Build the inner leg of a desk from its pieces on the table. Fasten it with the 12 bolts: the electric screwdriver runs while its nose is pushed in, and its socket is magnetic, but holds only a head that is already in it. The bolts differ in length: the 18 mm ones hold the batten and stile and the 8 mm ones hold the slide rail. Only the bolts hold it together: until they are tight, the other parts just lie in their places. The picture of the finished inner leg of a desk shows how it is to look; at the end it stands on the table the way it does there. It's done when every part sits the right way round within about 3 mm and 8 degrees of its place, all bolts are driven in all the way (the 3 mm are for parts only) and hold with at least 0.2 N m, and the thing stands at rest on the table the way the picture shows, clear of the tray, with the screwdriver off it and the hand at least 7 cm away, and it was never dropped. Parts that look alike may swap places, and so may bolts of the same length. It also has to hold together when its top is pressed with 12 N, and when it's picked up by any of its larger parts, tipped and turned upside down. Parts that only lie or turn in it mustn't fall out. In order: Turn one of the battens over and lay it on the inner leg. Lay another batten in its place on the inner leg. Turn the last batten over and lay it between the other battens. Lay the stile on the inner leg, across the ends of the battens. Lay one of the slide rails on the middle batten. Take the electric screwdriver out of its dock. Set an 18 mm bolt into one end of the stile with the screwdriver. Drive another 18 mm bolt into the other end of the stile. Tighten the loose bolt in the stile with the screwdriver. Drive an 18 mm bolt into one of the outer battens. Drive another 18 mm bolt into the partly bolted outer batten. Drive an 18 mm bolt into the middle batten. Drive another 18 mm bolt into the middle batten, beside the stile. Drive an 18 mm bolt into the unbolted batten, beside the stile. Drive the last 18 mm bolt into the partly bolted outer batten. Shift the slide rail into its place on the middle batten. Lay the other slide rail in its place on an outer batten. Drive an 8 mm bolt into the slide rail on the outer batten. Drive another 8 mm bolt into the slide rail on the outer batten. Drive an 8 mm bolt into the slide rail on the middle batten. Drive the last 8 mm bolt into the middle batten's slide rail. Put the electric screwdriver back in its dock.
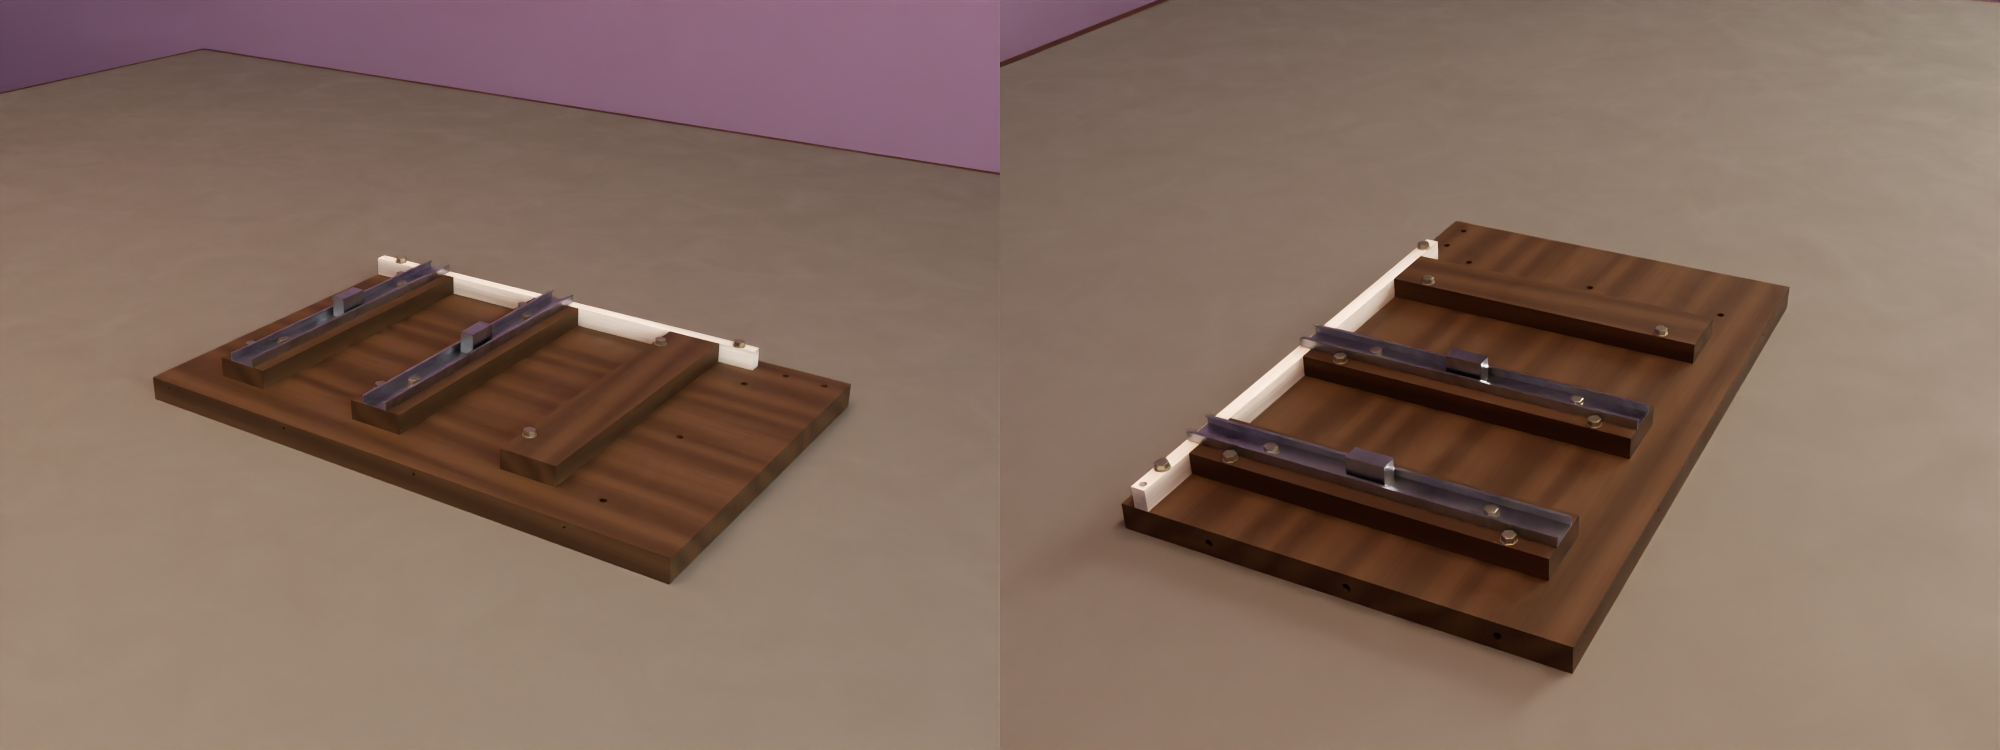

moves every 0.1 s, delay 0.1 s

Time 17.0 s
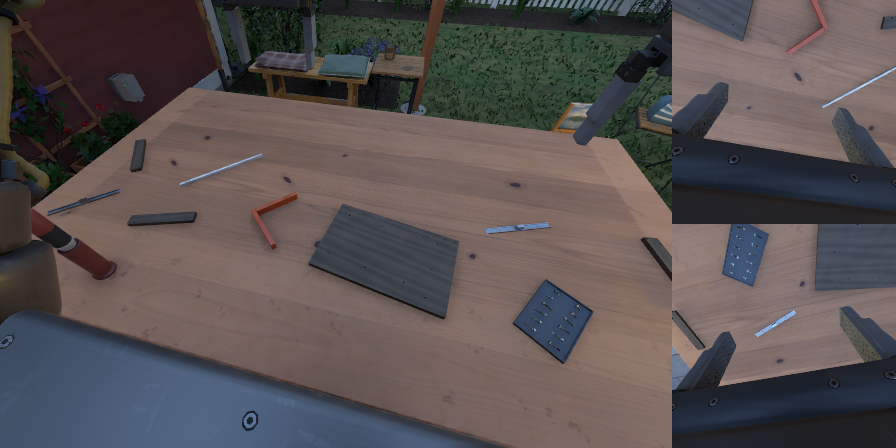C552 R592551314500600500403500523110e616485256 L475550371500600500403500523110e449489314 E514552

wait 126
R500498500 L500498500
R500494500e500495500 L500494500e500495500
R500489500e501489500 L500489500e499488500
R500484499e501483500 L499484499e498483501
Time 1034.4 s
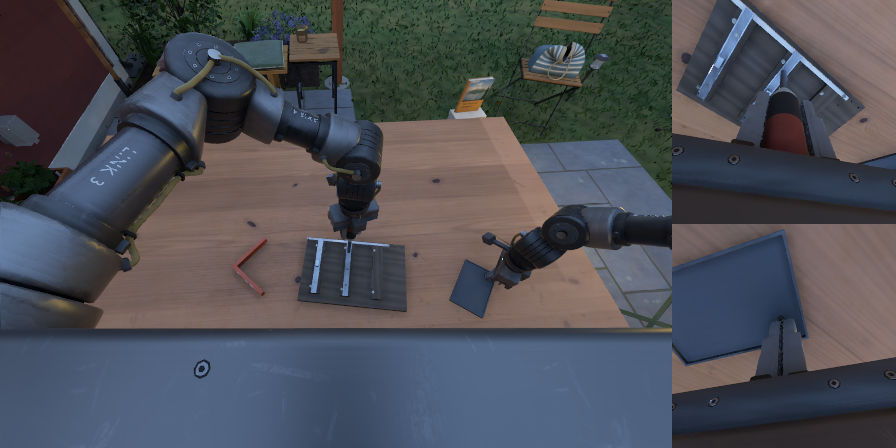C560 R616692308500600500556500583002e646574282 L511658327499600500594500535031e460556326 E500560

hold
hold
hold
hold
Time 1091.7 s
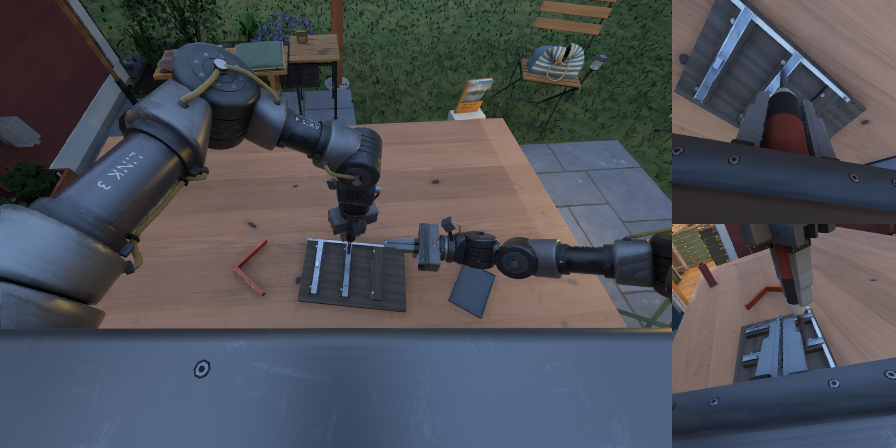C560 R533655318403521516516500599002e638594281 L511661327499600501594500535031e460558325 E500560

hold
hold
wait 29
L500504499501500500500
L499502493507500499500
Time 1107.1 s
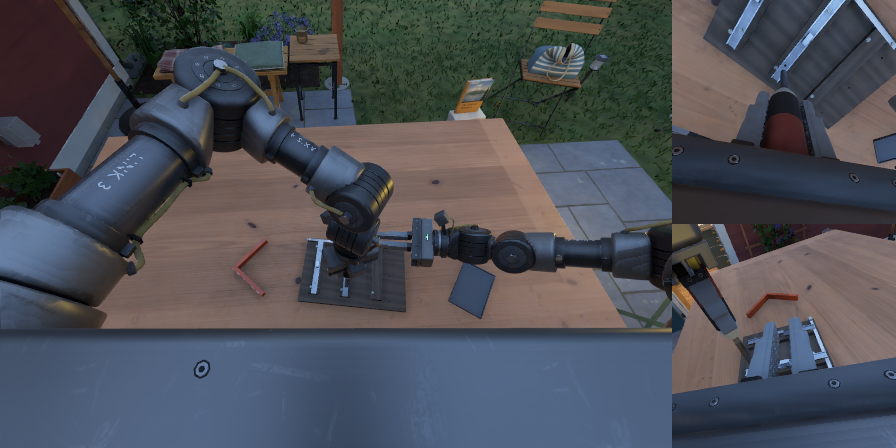C560 R527650319404521516516500599013e637593283 L509655299500600501594500535031e461559325 E500560

R500499500
hold
hold
hold
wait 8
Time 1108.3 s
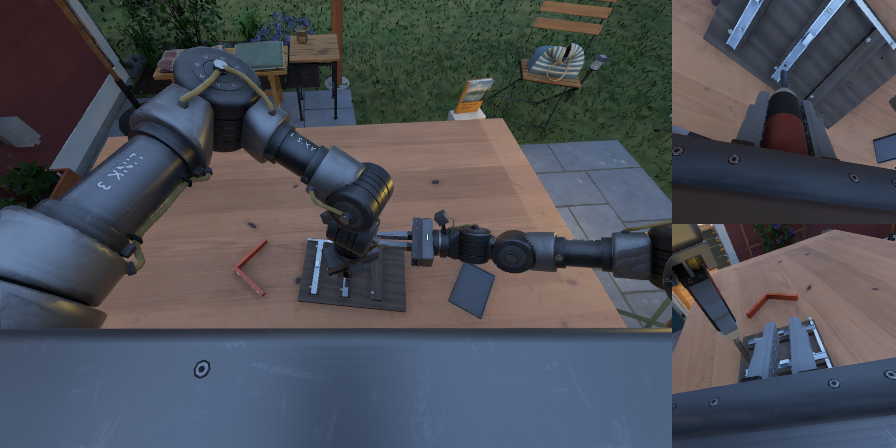C560 R527650319404521516516500599013e637593283 L509655299500600501594500535031e461559325 E500560

hold
hold
hold
hold
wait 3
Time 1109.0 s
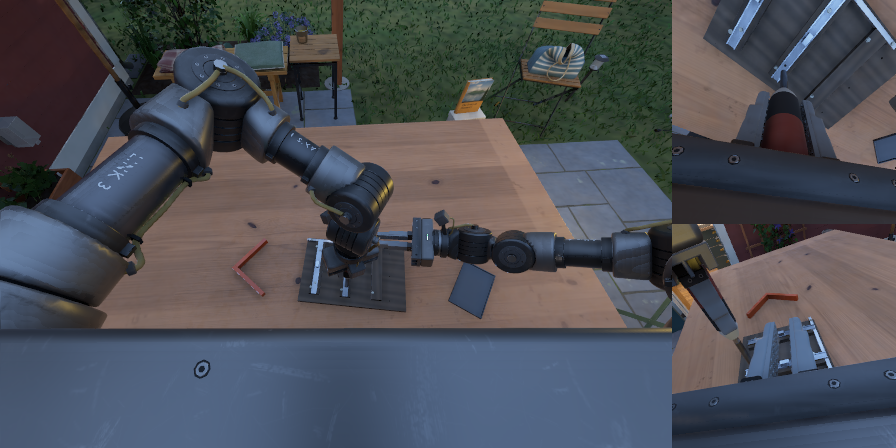C560 R527650319404521516516500599013e637593283 L509655299500600501594500535031e461559325 E500560

hold
hold
hold
hold
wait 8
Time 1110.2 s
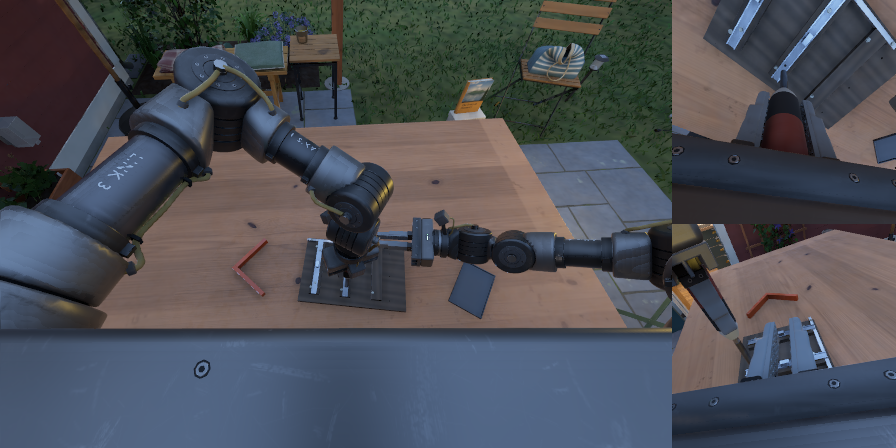C560 R527650319404521516516500599013e637593283 L509655299500600501594500535031e461559325 E500560

hold
hold
hold
hold
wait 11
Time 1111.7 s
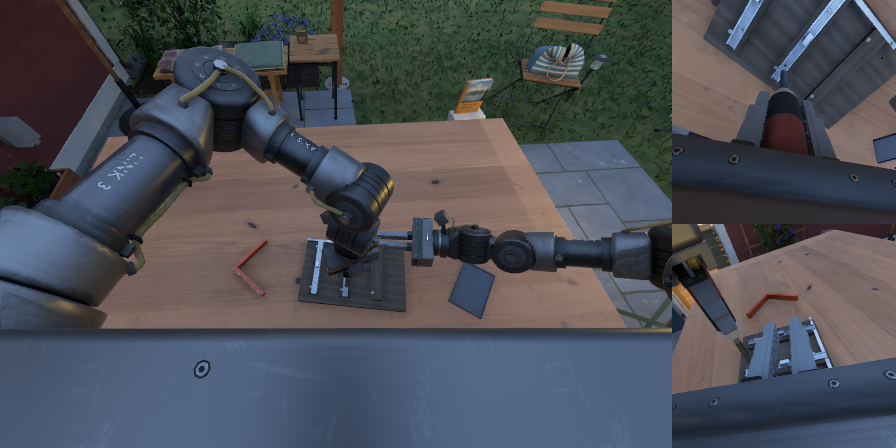C560 R527650319404521516516500599013e637593283 L509655299500600501594500535031e461559325 E500560

hold
hold
hold
hold
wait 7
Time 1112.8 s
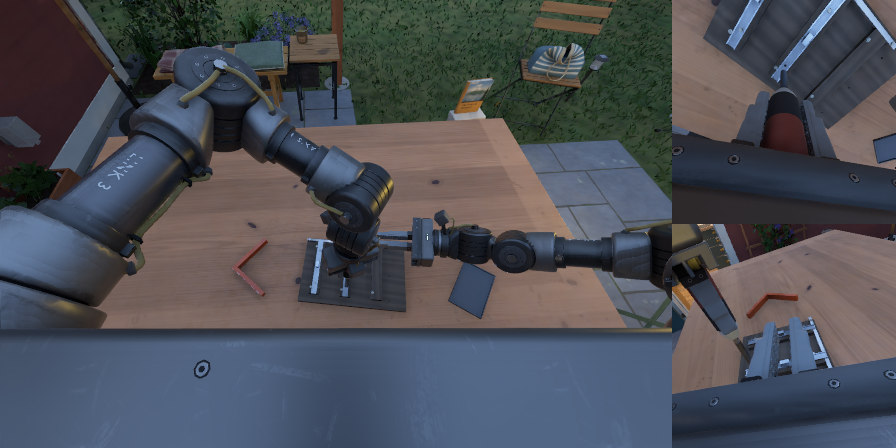C560 R527650319404521516516500599013e637593283 L509655299500600501594500535031e461559325 E500560

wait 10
L500500501
L499503503
L499506504
L500506503
L500505501
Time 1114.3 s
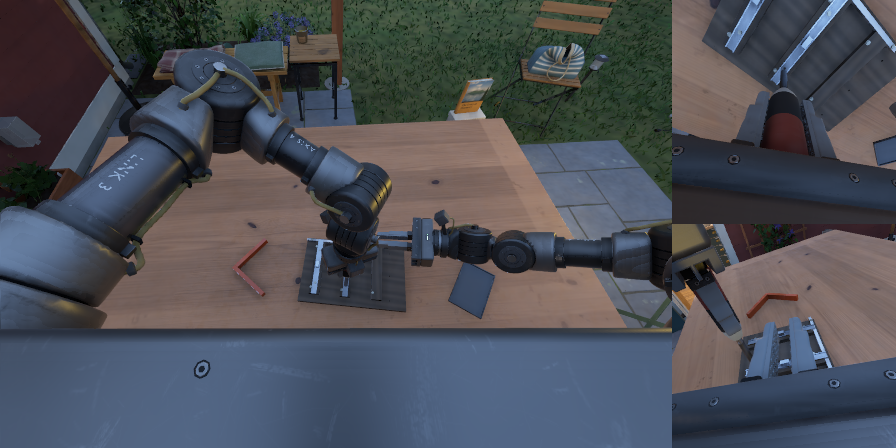C560 R527650319404521516516500599013e637593283 L508657301500600501594500535031e461560325 E500560

L501505500
L501505500
L500504500
L500503500
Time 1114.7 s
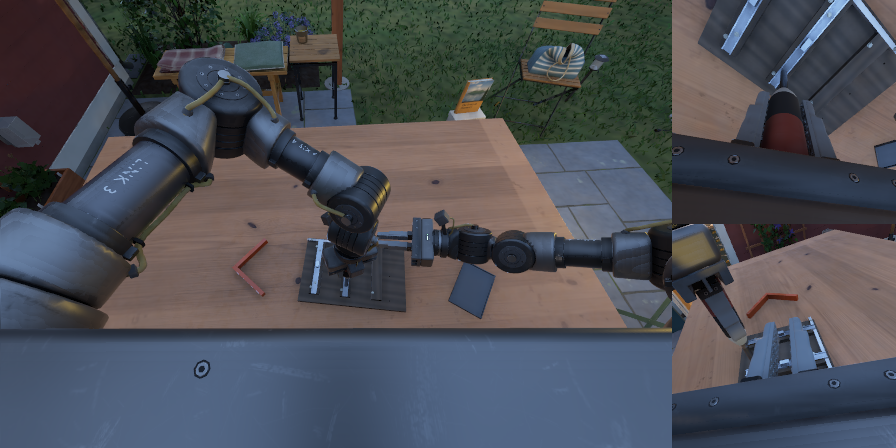C560 R527650319404521516516500599013e637593283 L509659301499600501594500535031e461562325 E500560

hold
hold
hold
hold
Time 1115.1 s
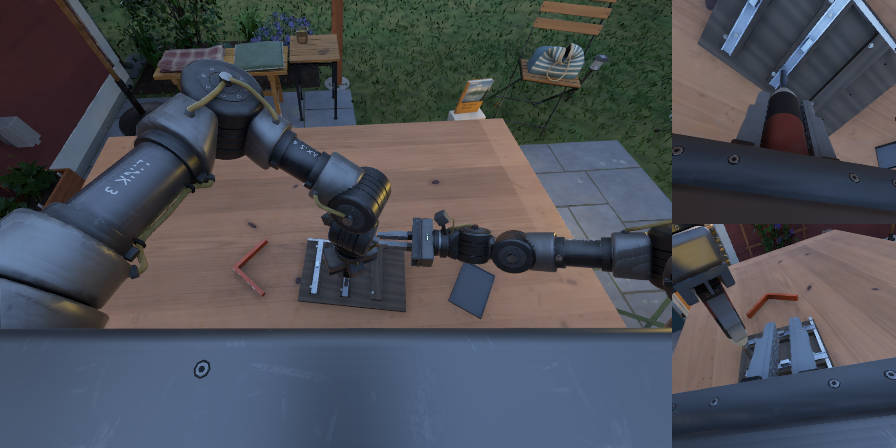C560 R527650319404521516516500599013e637593283 L509660301499600501594501535031e461562325 E500560

hold
R500500500
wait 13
L500503500
L499505500
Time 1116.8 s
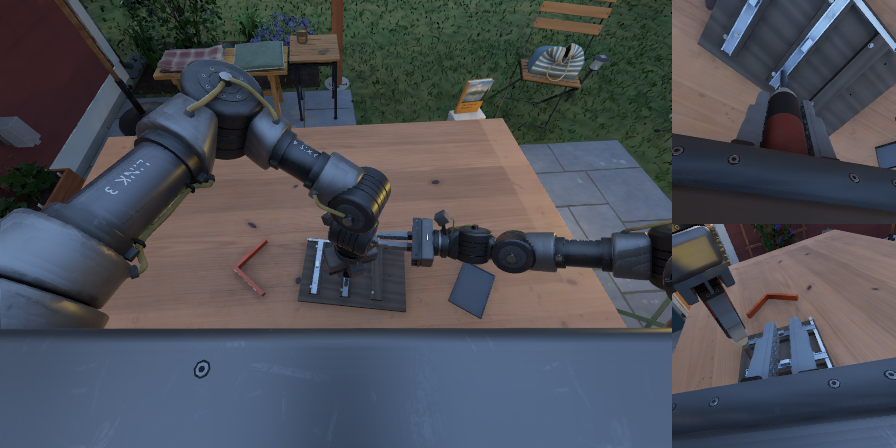C560 R527650319404521516516500599013e637593283 L509660301499600501594501535031e461562325 E500560

L499505500
hold
L500504500
L499504500
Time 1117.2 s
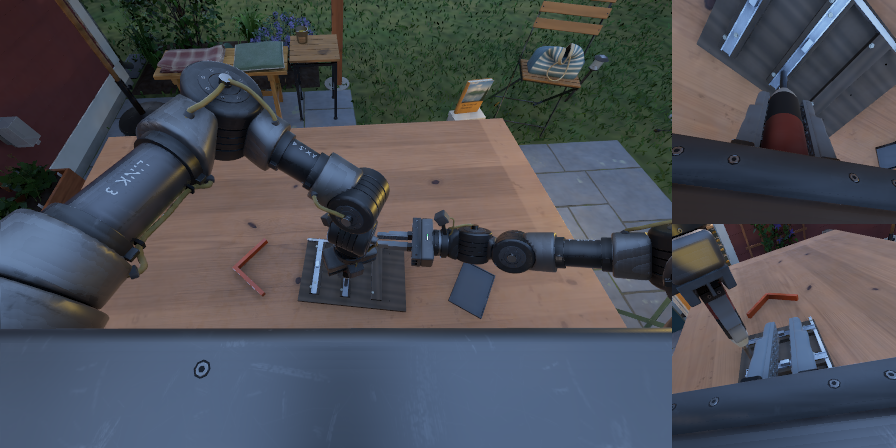C560 R527650319404521516516500599013e637593283 L508660301500600501594500535031e461563325 E500560

L499504499
hold
hold
hold
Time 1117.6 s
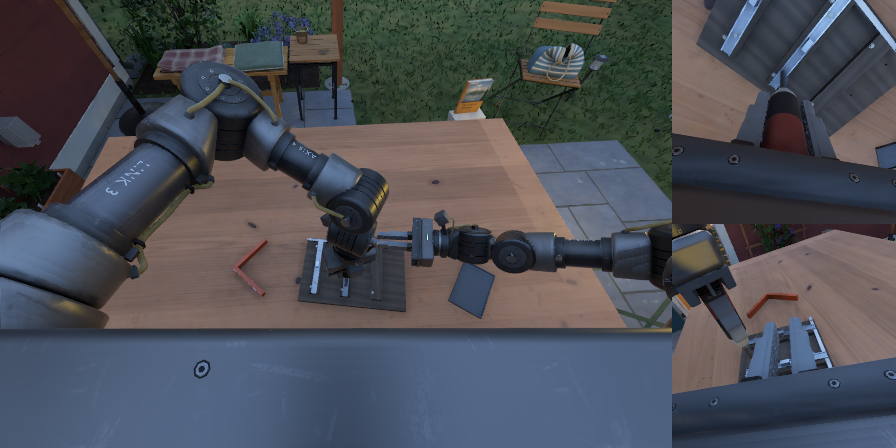C560 R527650319404521516516500599013e637593283 L508661301500600501594500535031e461563325 E500560

L499504500
hold
L499504500
hold
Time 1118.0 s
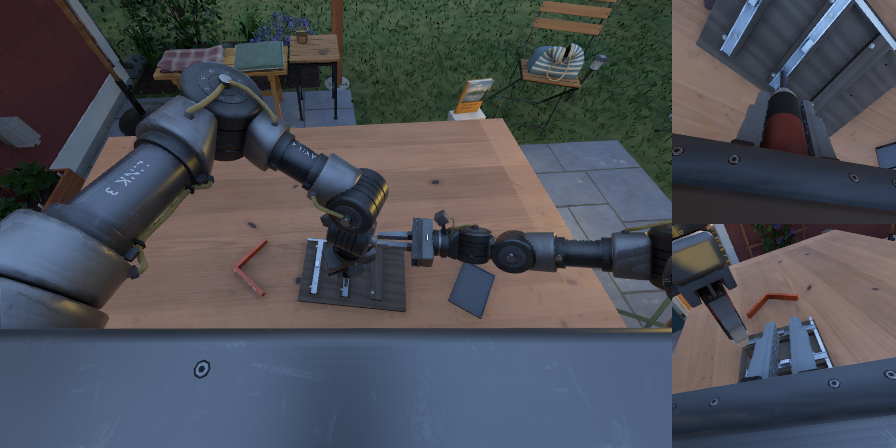C560 R527650319404521516516500599013e637593283 L508661301500600501594500535031e461563325 E500560

L499505500
hold
hold
hold
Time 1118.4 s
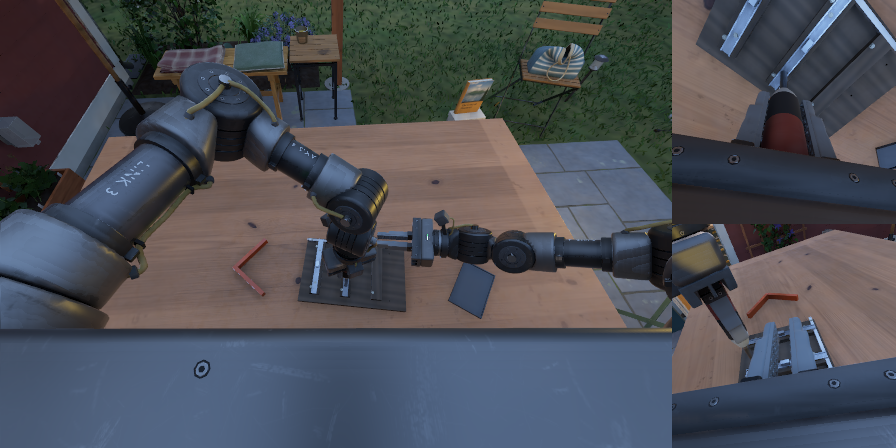C560 R527650319404521516516500599013e637593283 L508661301500600501594500535031e461564325 E500560

hold
hold
hold
hold
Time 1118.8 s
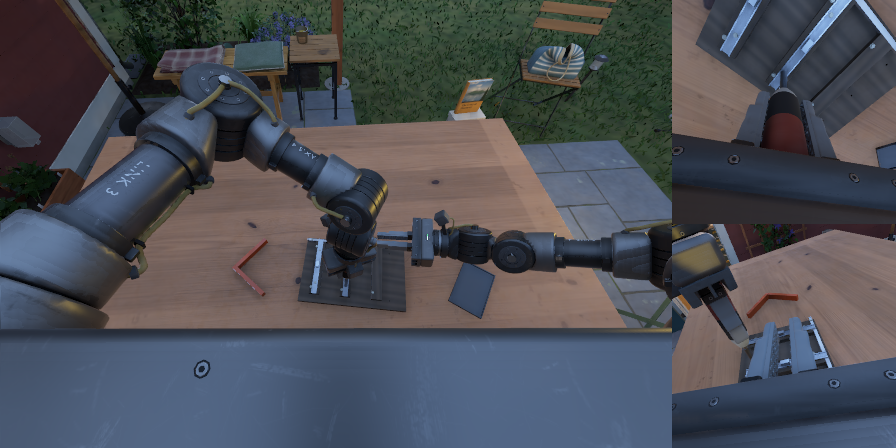C560 R527650319404521516516500599013e637593283 L508661301500600501594500535031e460564325 E500560

hold
L499505500
hold
hold
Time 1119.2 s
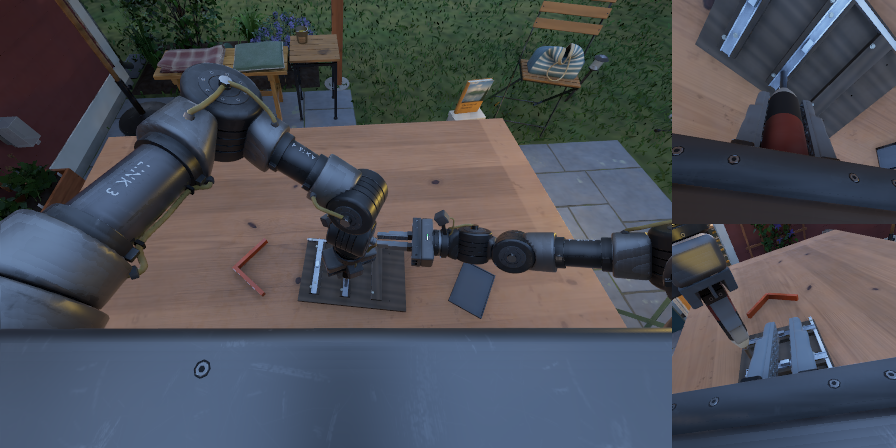C560 R527650319404521516516500599013e637593283 L508661301500600501594500535031e460564325 E500560

L499505500
hold
hold
hold
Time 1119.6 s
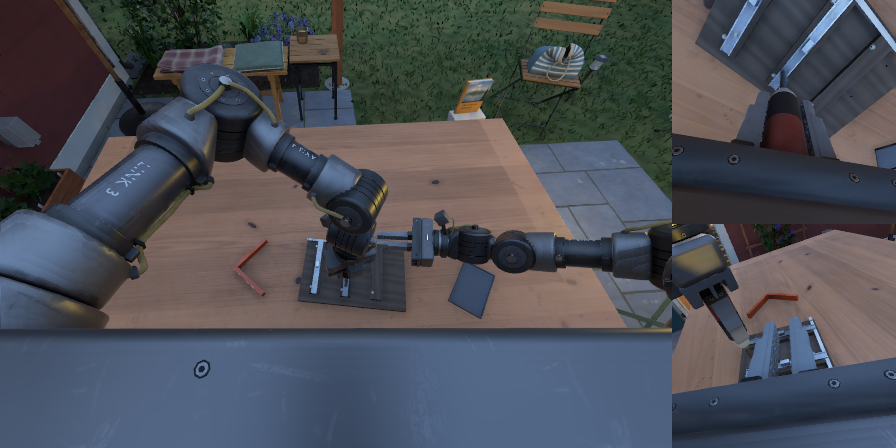C560 R527650319404521516516500599013e637593283 L508661301500600501593500536031e460564325 E500560

hold
hold
hold
hold
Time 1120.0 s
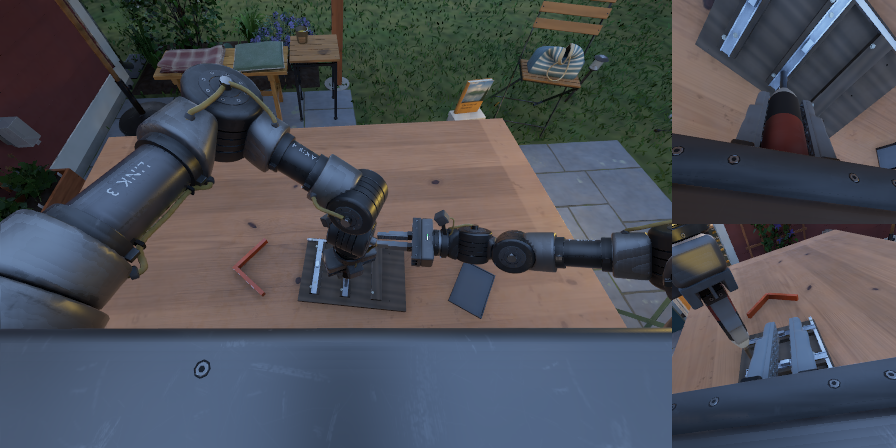C560 R527650319404521516516500599013e637593283 L508661301500600501594500535031e461564325 E500560

hold
hold
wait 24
L499505501499500500500
L500504508492500501500
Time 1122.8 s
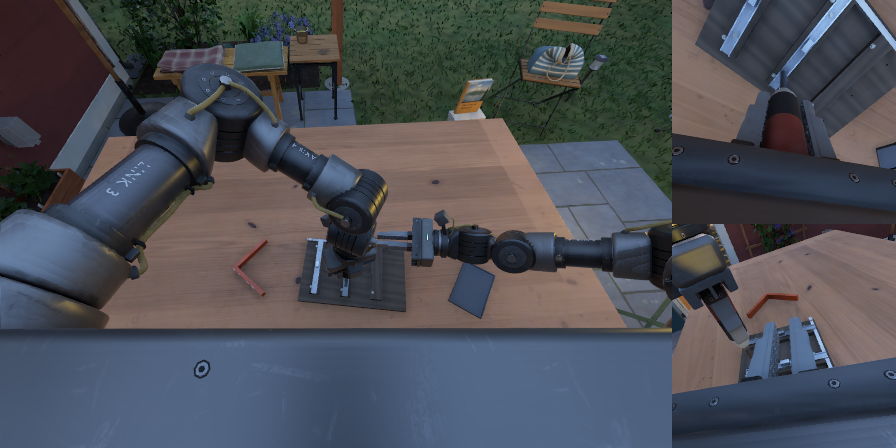C560 R527650319404521516516500599013e637593283 L508661301500600501594500535031e461564325 E500560

L501502515484500501500
L501503518481500501500
L501506517482501502500
L501508516482500502500
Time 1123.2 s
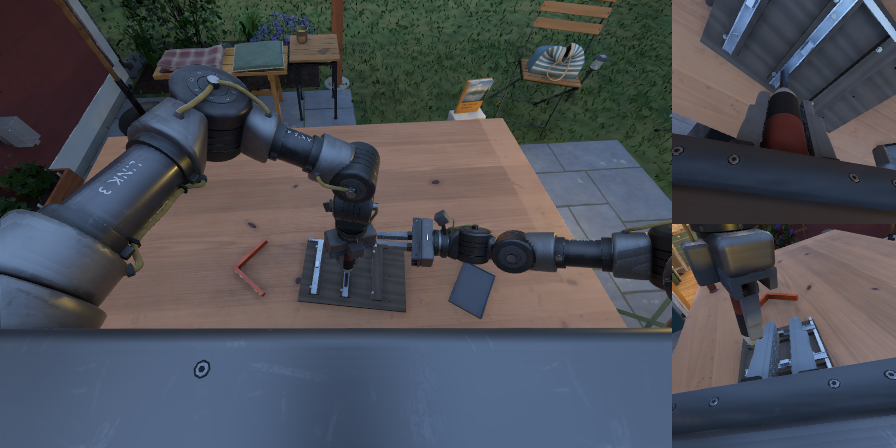C560 R527650318404521516516500599013e637593283 L509661307498597477594510534031e457564325 E500560

L501506514484500502500
L501496508491500501500
L501486502
L499481499e497485503
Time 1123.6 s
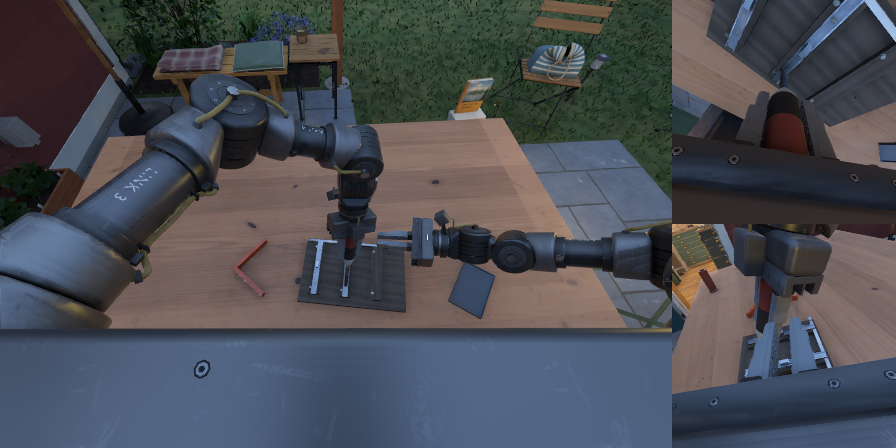C560 R527650318404521516516500599013e637593283 L509661313496591459593518531031e461567323 E500560

L497482499
L486483501
L473484502501500500500
L461491503503500500500
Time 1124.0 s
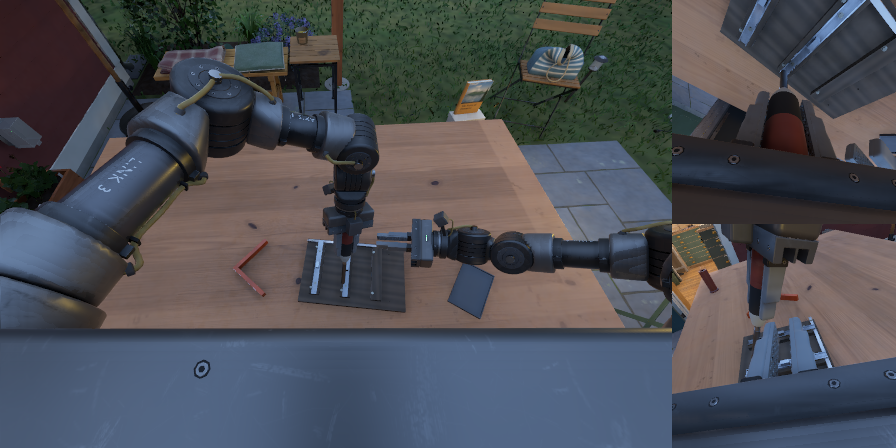C560 R527651319403521516516500599013e636594283 L505655313496591459593518531031e458562325 E500560

L453500501503500500500
L450505499503500500500
L451504499503500500500e453495502
L452503498503500500500
